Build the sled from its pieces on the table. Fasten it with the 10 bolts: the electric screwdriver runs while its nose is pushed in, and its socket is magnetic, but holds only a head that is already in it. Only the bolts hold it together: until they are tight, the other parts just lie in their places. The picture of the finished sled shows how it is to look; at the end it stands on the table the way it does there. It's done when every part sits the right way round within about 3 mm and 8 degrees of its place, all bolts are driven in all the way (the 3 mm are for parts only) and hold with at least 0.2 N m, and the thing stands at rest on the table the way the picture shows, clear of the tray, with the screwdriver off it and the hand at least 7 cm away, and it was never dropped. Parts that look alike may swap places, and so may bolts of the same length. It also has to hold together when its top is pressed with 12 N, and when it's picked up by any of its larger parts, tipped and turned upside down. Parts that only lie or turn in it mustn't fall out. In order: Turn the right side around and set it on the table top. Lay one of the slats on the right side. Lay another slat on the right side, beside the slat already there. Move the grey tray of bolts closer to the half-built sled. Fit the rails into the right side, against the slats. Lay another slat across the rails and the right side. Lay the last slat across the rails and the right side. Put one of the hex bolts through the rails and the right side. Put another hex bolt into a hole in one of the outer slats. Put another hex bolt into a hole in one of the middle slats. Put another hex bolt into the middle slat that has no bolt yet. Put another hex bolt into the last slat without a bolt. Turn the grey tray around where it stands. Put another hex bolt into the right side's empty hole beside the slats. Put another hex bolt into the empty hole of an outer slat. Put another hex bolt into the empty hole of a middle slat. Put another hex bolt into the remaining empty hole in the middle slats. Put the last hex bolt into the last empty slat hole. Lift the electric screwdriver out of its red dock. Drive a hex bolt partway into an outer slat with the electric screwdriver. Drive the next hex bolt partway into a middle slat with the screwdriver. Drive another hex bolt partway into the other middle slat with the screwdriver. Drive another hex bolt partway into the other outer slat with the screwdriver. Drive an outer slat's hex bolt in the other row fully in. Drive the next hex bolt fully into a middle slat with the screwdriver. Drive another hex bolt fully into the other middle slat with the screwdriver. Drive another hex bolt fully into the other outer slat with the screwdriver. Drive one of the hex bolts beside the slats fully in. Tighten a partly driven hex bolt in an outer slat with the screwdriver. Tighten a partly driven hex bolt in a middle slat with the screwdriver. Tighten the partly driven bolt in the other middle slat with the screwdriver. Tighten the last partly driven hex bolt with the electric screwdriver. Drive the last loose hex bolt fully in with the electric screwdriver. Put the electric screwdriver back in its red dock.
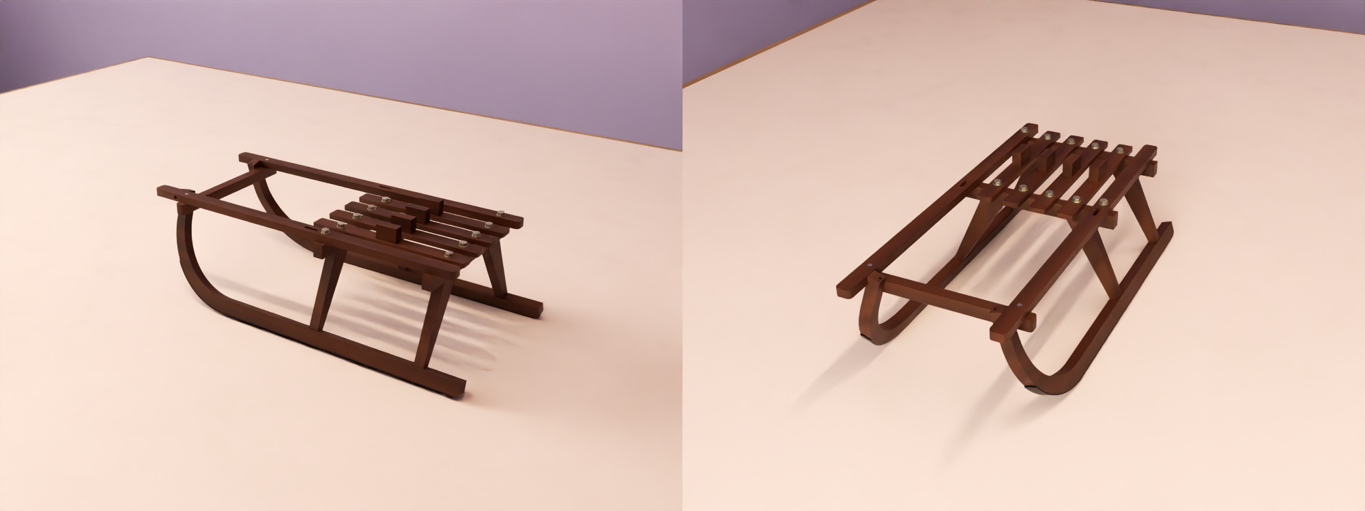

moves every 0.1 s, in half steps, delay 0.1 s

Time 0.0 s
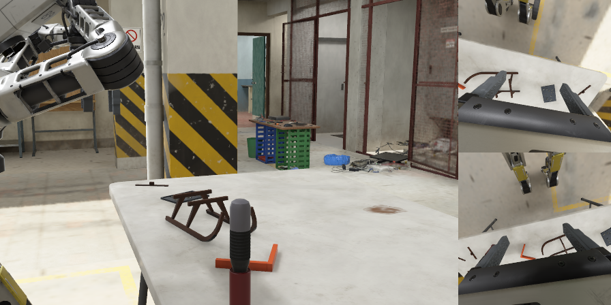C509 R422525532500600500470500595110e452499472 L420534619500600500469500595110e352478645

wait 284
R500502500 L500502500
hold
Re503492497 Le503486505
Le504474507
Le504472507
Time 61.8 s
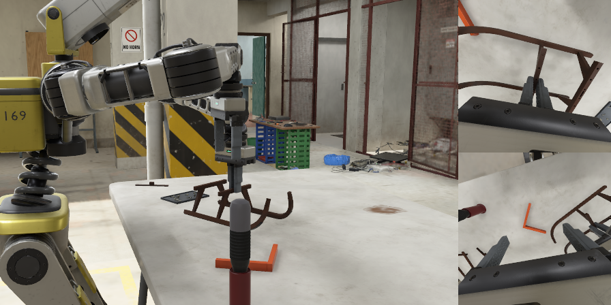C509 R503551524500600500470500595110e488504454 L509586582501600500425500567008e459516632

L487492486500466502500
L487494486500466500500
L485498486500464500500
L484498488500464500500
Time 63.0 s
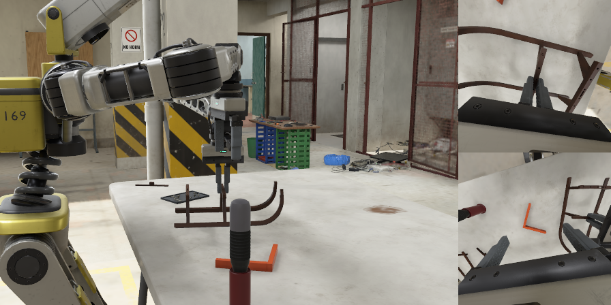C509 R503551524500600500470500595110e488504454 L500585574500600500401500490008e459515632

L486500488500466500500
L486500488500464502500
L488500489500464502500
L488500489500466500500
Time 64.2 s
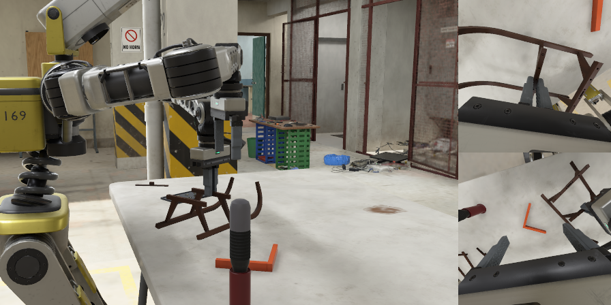C509 R503551524500600500470500595110e488504454 L492585567500600500440500420008e460515630

L486500488500464500500
L486500488500464500500
L484500488500466500500
L484502488500466500500
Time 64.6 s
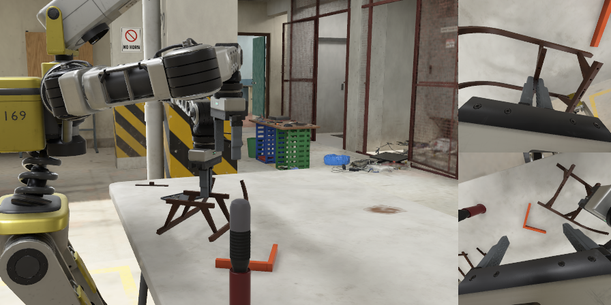C509 R503551524500600500470500595110e488504454 L489585564500600500465500406008e461516629

L486504488500464500500e504496493
L486506488500464500500
L486508488500464500500
L488514489500464500500
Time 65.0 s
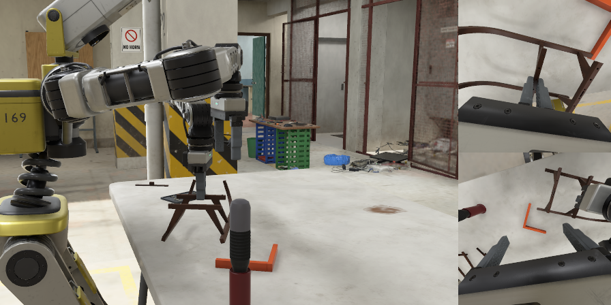C509 R503551524500600500470500595110e488505454 L486586561500600500491500400008e461516627

L490518491500466500500
L493522494500466500500
L497522497500468500500
L499518498500474500500
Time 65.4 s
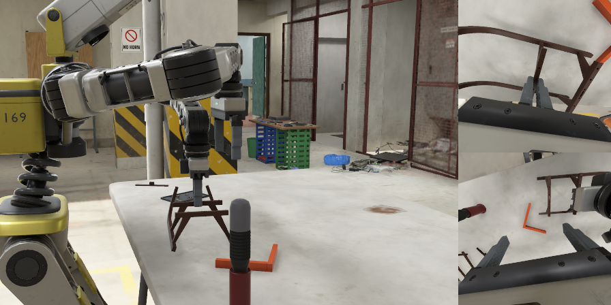C509 R503551524500600500470500595110e488505454 L484591560500600500518500402008e462518626

L500516498500480500500
L500516500
L500518502500496500500
L500518500
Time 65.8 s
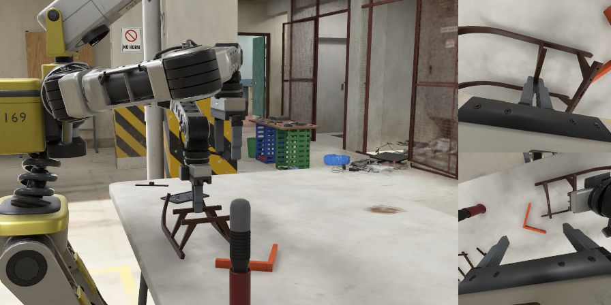C509 R503551524500600500470500595110e488505454 L484595559500600500530500405008e462520625

L500514498
L500508500
hold
hold
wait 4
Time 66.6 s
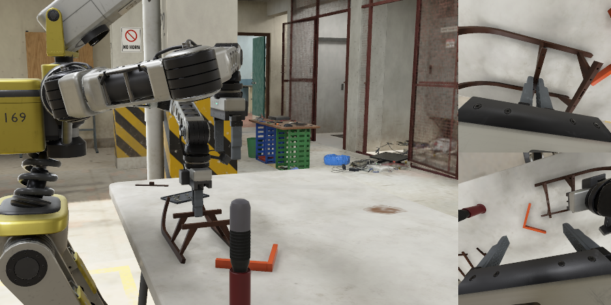C509 R503551524500600500470500595110e488505454 L484597559500600500531500405008e462522625

hold
hold
hold
hold
L500504500500500500518
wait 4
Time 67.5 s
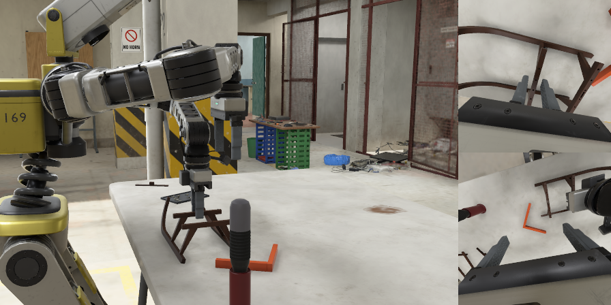C509 R503551524500600500470500595110e488505454 L484598559500600500531500405026e462522625

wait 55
R500498500
R500486498500502500500 L500486500
R502470492500506500500 L500470500
R507458471500512500500 L499448506500506500500
R514456442500518500500 L494428515500514500500
